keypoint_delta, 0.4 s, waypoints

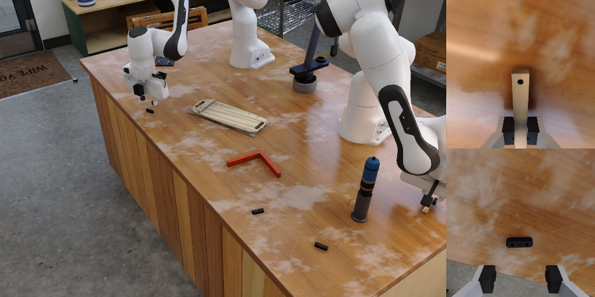R -309 860 1457, 1 100 0, 82 0 -57, 50. L 600 896 917, 0 100 1, -77 0 63, 12. Camera 917, -1 60 80, 100 2 0

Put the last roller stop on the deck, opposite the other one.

R500500500 L474352499511501495490501505
